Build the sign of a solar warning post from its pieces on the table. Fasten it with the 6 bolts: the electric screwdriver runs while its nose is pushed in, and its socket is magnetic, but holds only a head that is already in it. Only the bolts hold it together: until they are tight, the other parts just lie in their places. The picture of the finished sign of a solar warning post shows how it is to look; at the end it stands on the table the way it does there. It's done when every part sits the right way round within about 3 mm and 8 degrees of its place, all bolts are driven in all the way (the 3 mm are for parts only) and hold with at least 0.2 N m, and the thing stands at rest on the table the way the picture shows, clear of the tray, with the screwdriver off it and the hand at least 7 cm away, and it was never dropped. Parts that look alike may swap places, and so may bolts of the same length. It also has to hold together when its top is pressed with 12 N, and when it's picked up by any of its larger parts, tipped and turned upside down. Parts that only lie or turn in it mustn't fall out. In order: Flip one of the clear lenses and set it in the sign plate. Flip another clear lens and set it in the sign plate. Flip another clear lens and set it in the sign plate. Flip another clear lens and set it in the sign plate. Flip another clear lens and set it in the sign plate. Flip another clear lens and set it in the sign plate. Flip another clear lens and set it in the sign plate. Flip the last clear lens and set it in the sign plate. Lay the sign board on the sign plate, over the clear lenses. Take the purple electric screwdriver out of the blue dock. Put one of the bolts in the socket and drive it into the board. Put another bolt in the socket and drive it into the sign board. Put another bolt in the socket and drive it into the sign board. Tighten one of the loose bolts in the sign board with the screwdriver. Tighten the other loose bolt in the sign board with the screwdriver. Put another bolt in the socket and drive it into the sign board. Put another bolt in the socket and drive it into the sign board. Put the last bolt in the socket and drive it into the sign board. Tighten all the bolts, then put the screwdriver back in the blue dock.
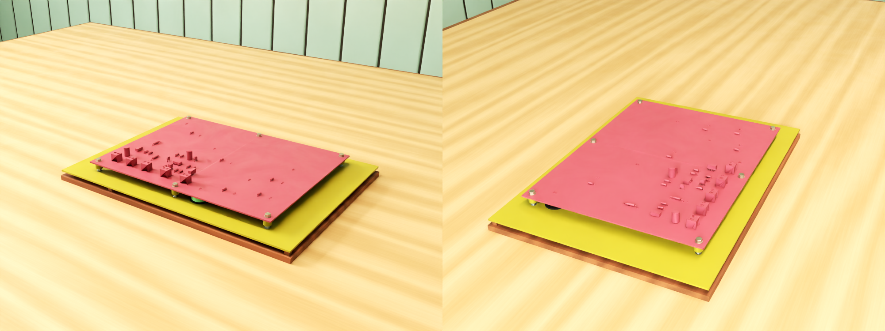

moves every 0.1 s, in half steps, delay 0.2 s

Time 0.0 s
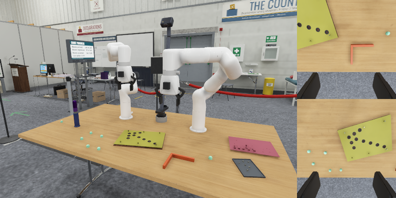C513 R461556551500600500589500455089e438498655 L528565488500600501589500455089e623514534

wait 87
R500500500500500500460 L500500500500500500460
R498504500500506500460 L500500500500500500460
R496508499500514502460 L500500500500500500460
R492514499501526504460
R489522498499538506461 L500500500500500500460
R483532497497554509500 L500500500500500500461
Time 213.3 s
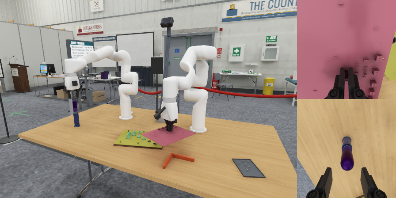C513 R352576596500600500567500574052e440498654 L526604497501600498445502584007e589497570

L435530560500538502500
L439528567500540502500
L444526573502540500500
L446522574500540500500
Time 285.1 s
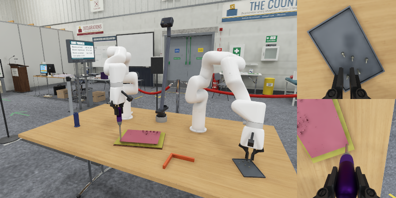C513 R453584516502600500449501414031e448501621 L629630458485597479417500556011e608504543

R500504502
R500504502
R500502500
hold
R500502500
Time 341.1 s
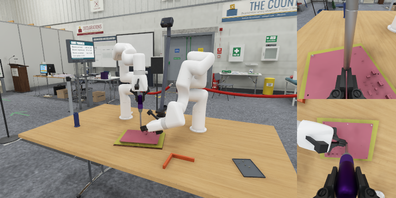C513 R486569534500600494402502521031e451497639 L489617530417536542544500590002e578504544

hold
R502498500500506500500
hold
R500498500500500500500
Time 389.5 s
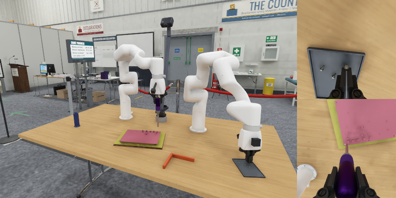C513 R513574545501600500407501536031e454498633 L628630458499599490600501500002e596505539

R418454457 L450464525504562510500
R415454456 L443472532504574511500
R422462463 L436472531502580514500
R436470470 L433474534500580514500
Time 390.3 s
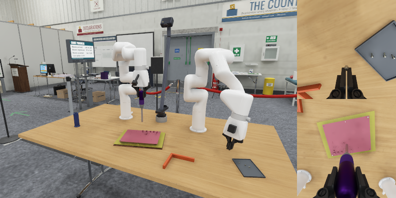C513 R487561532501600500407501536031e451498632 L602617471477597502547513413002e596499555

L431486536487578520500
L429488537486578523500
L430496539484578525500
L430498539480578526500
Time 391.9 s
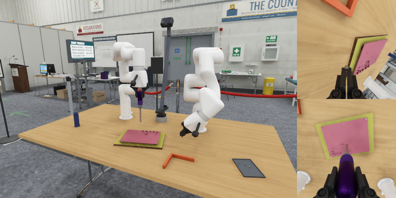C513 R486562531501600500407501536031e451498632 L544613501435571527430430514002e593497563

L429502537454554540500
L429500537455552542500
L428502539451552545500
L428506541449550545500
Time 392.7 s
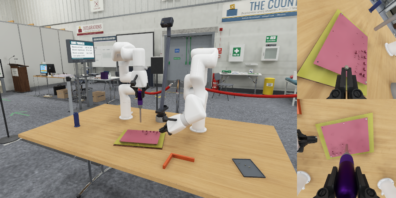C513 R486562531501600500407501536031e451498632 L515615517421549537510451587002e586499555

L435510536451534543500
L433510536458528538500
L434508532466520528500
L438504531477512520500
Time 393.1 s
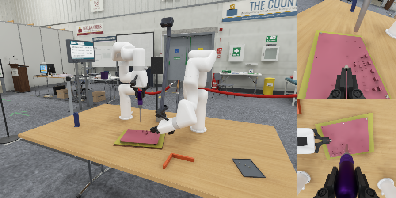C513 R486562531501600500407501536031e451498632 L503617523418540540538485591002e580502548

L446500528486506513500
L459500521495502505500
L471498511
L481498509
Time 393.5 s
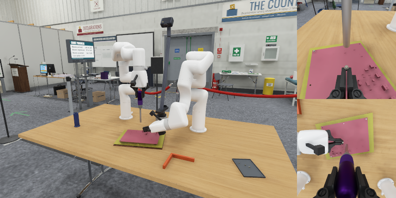C513 R486562531501600500407501536031e451498632 L492618529416536541544500590002e576504546

hold
hold
hold
hold
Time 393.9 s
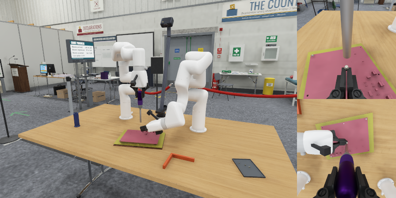C513 R486562531501600500407501536031e451498632 L489618530416536541544499590002e575504546

L500500500
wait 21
R500502500
R498506500
R498514500
R498518500
R498520500
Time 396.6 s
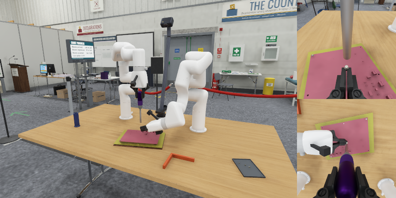C513 R486563531501600500407501536031e451498632 L489618530416536541544499590002e575504546

R498518500
R498514500
R500510500
hold
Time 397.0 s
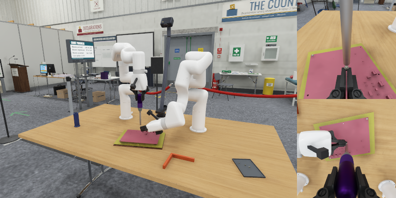C513 R486567531501600500407500536031e451498632 L489618530416536541544499590002e575504546

R500502500
hold
hold
hold
hold
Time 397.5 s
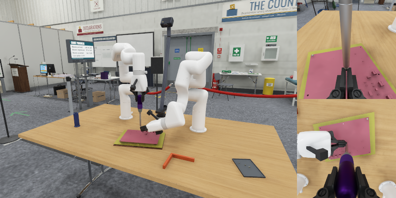C513 R486568531501600500407501536031e451498632 L489618530416536541544499590002e575504546

hold
hold
R502498500
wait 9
R500500500
R500502500
hold
R500502500
hold
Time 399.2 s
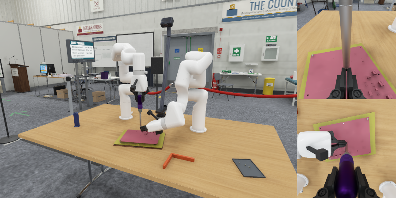C513 R486569531501600500407501536031e451498632 L489618530416536541544499590002e575504546

hold
R500500500
L500498500
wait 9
R500502500
hold
R500500500500494500500
R500500500500480500500
R500500500500466500500
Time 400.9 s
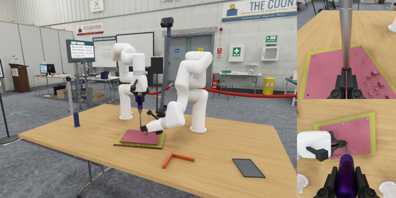C513 R486569531501600500406501535031e451498632 L489618530417537541544499590002e575504546

R500500500500462500500
R500498500500462500500
R500498500500460500500
R500498500500460500500
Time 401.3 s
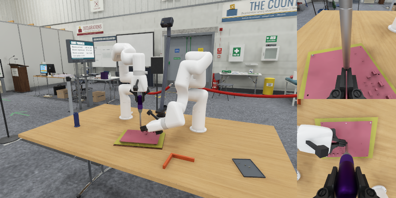C513 R486569531501600501401501514031e451498632 L489618530417537541544499590002e575504546

R500500500500462500500
R500500500500462500500
R500498500500462500500
R500498502500460500500
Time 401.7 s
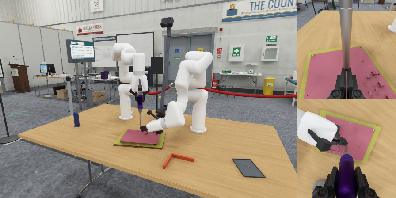C513 R486569531501600501401501486031e451498632 L489617530416536541544499590002e575504546

R500498500500460500500
R502500500500462500500
R502500500500462500500
R500498502500460500500
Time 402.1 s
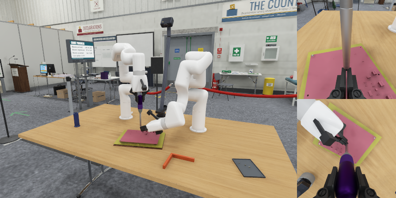C513 R486569531501600501409501459031e451498631 L489617530416536541544499590002e575504546

R500498502500460500500
R500498500500462500500
R500500500500462500500
R500500500500462500500
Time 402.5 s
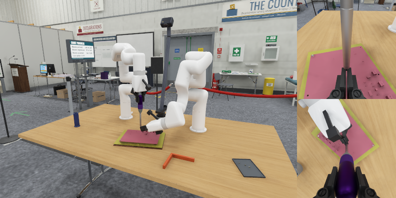C513 R486569531500600501424501435031e451498632 L489617530416536541544499590002e575504546

R500500500500462500500
R500498500500468500500
R500498500500480500500
hold
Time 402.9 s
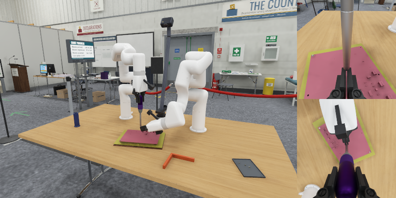C513 R486569531500600501444501417031e451498632 L489617530416536541544499590002e575504546

hold
hold
hold
hold
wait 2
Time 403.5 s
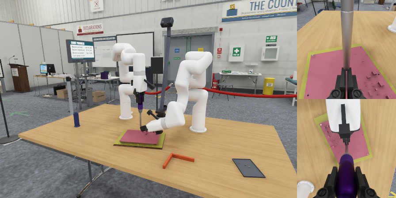C513 R486569531500600501449501414031e451498632 L489617530416536541544499590002e575504546

hold
L500502500498500500514
L500502500498500500505
hold
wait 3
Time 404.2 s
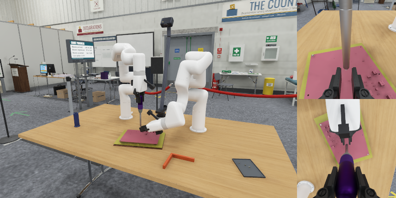C513 R486569531500600501449501414031e451498632 L489618530416537541544500590012e575504546

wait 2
R500496500 L502500500
R500490500 L508500497
R502480498 L515500493
R502476500 L524500488
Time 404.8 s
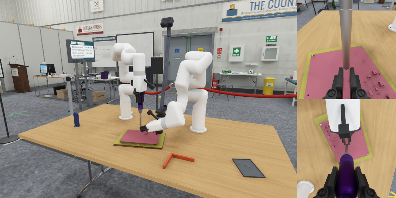C513 R486569531500600501449501414031e451498632 L489618530416537541544500590011e575504546

R502476500 L526500487
R500486502 L516500489
L506498497
hold
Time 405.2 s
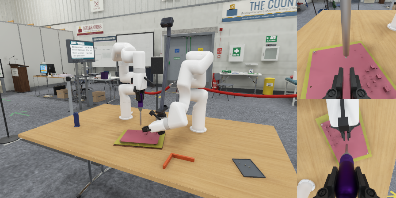C513 R486565531500600501449501414031e451498632 L494618528416537541544500590011e577504546

hold
hold
hold
hold
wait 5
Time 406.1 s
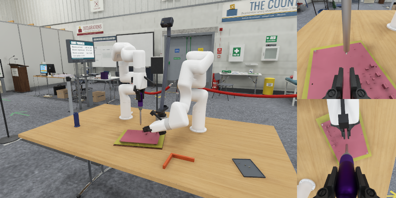C513 R486565531500600501449501414031e451498632 L494618528416537541544500590011e577504546

hold
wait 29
R493500505 L504500497
R484504513500500502500 L511500494
R470508524 L526498485502500498500
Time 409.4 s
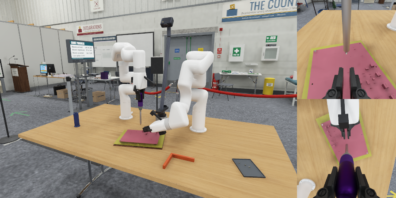C513 R486565531500600501449501414031e451498632 L494618528416537541544500590011e577504546

R460514537499500504500 L539496479503498495500
R448518550 L556494470506496489500
R440522561 L569494466509496484500
R434528566500502500500 L582490455510492476500
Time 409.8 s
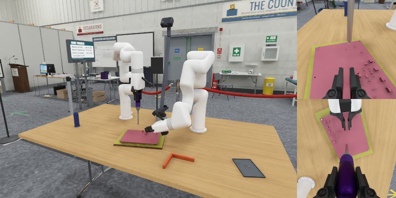C513 R480567537498600500449499414031e451497642 L500617524417538541543498590011e580503547

R439532571500502498500 L587488454515490469500
R449540568501500496500 L593486449516486465500
R455542557 L597488449518484462500
R473538541501500496500 L595488449517484460500
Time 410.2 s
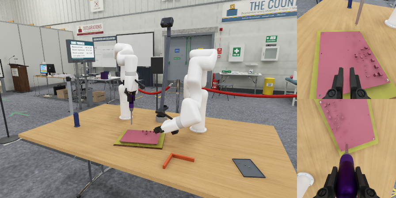C513 R467573551499600499448499414031e452498658 L517615516422549539535482592011e587500553

R481534530 L596486445517482460500
R490526514 L594490445516480461500
R495518505 L596496447514478461500
L596498445512476461500
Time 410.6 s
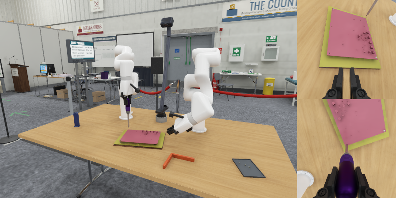C513 R462581559502600500448501414031e452499664 L536612505432563537516464592011e591498558

L596500447512474461500
R500498500 L592500447512474461500
L594502445510474462500
L596502443508472462500
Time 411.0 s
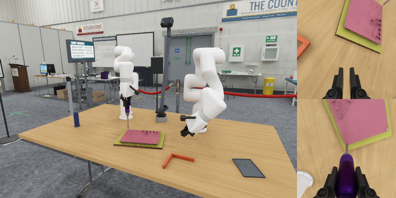C513 R461583559502600500448501414031e452499663 L556612495445577532490455589011e593498558

L598504444506470462500
L598504444504470463500
L594504445502470465500
L594508443502468465500
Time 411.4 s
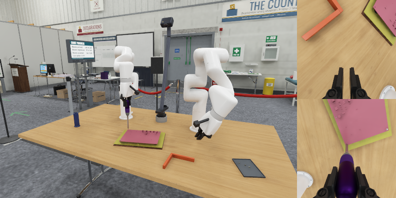C513 R461583559502600500448501414031e452499664 L578613482462589526457458580011e594499555

L596514443500468465500
L592522447498468466500
L591530450496466466500
L587536452495466468500
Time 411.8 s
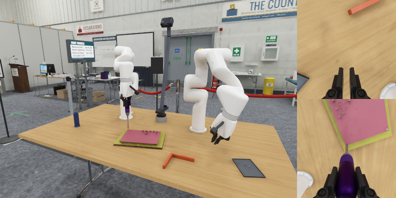C513 R461583559502600500448501414031e452499664 L595615473476595521435468569011e594501549

L587540452493466469500
L578540458491470473500
L568542460492474477500
L556540470495480481500
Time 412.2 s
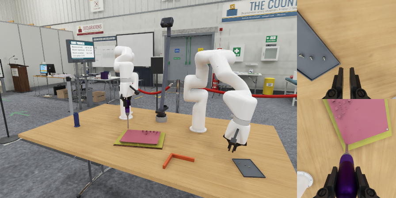C513 R461583559502600500448501414031e452499664 L613622463493599514415487551011e594504540

L539532477496486487500
L518520487495492493500
L509516494
L504508497
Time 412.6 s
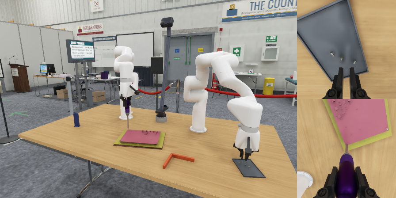C513 R461583559502600500448501414031e452499664 L623629458503599511408498540011e593508533

hold
hold
hold
hold
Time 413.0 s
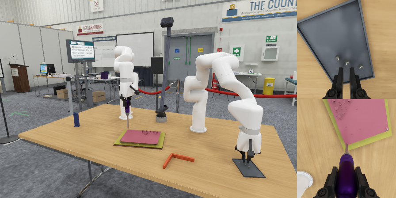C513 R461583559502600500448501414031e452499663 L624631457503599510408499539011e593508533

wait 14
R502500500
R502502502
R500504502
R500504502
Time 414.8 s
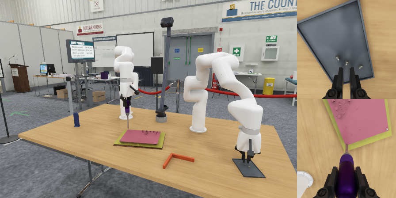C513 R461583559502600500448501414031e452499663 L624631457503599510408499539011e593508533

hold
hold
hold
hold
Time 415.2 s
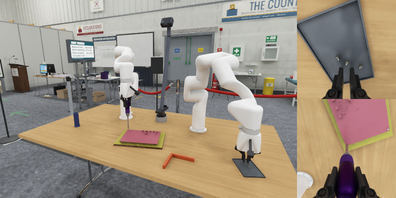C513 R461584559502600500448501414031e452499663 L624631457503599510408499539011e593508533

hold
hold
hold
hold
hold
hold
R500498498
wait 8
R500500500
R500504500
hold
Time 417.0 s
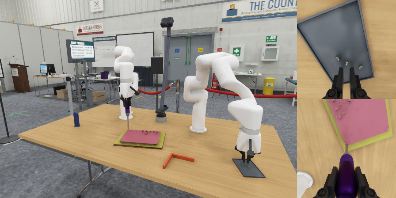C513 R461584559502600500448501414031e452499663 L624631457503599510408499539011e593508533

R500504500
R500502500
hold
R500500500
